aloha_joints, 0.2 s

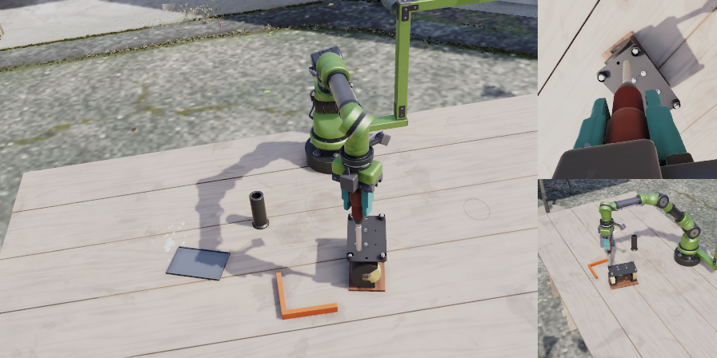R joints 11 38 15 51 -46 113 4, 516 -35 267, 0 0 -100, -65 -76 0, 35. Camera 1516 -245 1210, -77 2 -64, 11 99 -11
[0.195, 0.655, 0.265, 0.893, -0.808, 1.972, 0.070, 0.37]

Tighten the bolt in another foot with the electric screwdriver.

[0.139, 0.662, 0.265, 0.876, -0.815, 1.984, 0.117, 0.00]
